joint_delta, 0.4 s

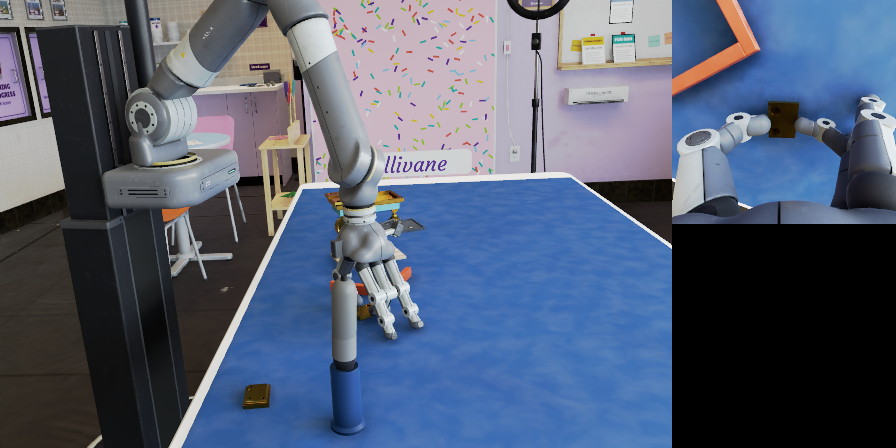R joints 8 43 -12 113 12 27 -3, 529 -156 12, 2 -1 -100, 78 -62 3, 29, tips 0 -29 158, 30 105 172, 0 24 160, -30 104 172. Torso joints 747. Base. Camera 780 -1210 504, -26 92 -28, 96 26 -6

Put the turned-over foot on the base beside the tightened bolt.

R499494497499495511498485t500507497i500503498m500489496r500493503
